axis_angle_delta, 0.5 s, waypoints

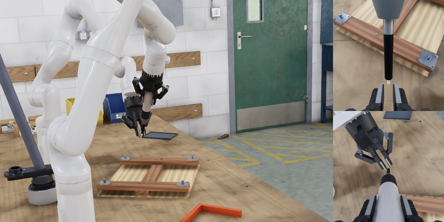R 411 126 269, 0 58 -81, 87 -41 -29, 32. L 411 266 114, 0 -64 -77, -100 0 0, 12. Camera -75 -1509 584, 31 93 -21, 94 -33 -5

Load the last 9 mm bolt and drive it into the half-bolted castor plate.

right position: 6.9 -5.1 1.3; rotation: -0.60 -0.34 0.72 33.7; gripper: 0.0
left position: -0.4 7.3 3.4; rotation: 0.70 0.34 0.62 26.6
